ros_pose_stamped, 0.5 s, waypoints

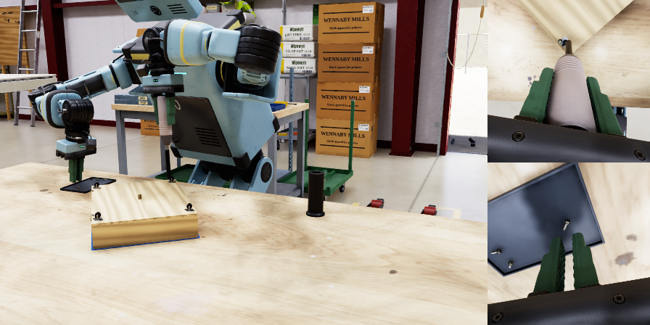R 430 -143 795, 1 -18 -98, 100 9 0, 10. L 347 172 985, 4 7 -100, -2 -100 -7, 33. Base. Camera 1254 1145 1168, -77 -60 -22, -61 79 -1
right_pose: {position: {x: 0.4305, y: -0.1428, z: 0.7952}, orientation: {x: 0.670, y: 0.737, z: -0.061, w: 0.065}}
right_gripper: {position: 0.0100}
left_pose: {position: {x: 0.3465, y: 0.1724, z: 0.9853}, orientation: {x: -0.999, y: 0.009, z: -0.017, w: 0.036}}
left_gripper: {position: 0.0332}
base: {forward: 0.0000, left: 0.0000, turn_left: 0.000}

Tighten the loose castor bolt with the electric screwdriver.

right_pose: {position: {x: 0.4294, y: -0.1424, z: 0.7947}, orientation: {x: 0.670, y: 0.737, z: -0.060, w: 0.065}}
left_pose: {position: {x: 0.3498, y: 0.1710, z: 1.0054}, orientation: {x: -0.999, y: 0.008, z: -0.018, w: 0.037}}
left_gripper: {position: 0.0006}
base: {forward: -0.0002, left: 0.0000, turn_left: 0.000}
